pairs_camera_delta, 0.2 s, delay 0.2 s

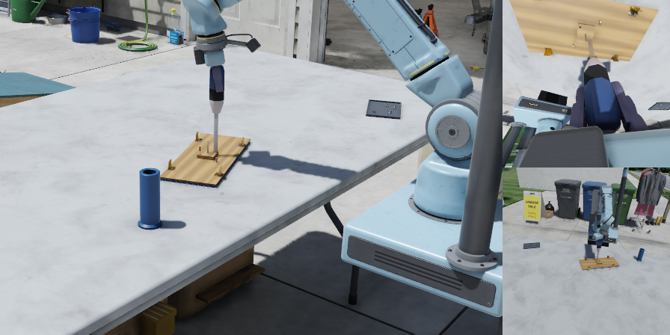R -73 -185 1796, 14 91 38, -9 -37 92, 33. Base. Camera 680, 4 -93 -37

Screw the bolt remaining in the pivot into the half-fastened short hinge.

position x=+0 y=+7 z=+3 rotation rx=+0.1 ry=+0.0 rz=+0.0 grip=-33 | base forward=+0 left=+0 turn_left=+0.0
